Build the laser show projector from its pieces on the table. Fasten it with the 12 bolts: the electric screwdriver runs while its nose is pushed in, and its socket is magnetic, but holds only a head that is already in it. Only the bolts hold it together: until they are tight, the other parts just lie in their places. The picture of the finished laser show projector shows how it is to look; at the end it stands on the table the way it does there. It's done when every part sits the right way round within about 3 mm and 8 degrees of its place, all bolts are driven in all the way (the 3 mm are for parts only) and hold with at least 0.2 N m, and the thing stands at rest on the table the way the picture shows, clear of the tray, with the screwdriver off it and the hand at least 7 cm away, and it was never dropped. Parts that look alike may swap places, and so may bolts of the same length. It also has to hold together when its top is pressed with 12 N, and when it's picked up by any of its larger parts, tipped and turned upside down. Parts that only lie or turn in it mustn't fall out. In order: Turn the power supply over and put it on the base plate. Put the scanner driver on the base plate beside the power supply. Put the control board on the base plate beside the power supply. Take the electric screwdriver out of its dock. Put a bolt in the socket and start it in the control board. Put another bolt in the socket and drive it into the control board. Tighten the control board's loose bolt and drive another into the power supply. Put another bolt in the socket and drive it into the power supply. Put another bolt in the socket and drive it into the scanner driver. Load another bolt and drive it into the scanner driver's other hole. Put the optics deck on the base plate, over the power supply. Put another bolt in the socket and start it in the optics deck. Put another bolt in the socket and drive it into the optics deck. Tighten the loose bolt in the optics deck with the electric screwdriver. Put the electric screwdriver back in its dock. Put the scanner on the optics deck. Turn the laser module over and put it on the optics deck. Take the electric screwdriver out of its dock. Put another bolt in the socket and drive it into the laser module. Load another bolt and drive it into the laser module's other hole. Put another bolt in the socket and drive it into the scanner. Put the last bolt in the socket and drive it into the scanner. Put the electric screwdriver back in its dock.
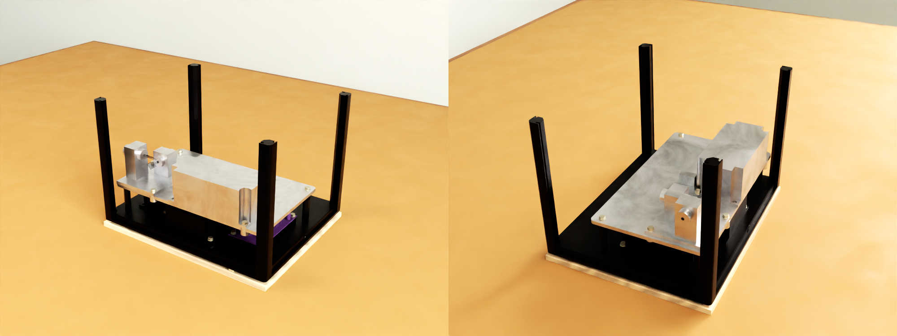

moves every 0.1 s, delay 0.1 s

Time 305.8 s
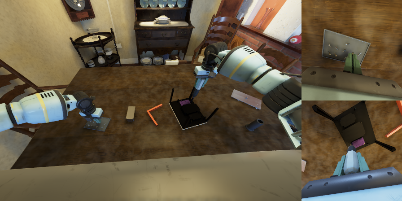C549 R577610369499600500400499495033e607557298 L418652328501600500599499489002e378561272

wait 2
R500499500
R500501500
R501503500
R501505500
hold
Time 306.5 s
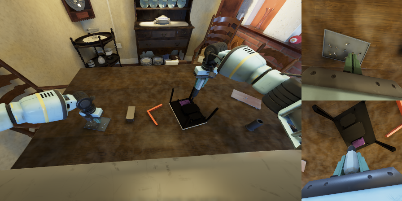C549 R577610369499600500400499495033e607557299 L418652328501600500599499489002e378561272

R501504500
R500505500
hold
R500504501
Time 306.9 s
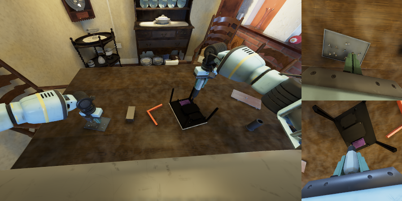C549 R577611369499600499400499495033e606558299 L418652328501600500599499489002e378561272

hold
hold
hold
hold
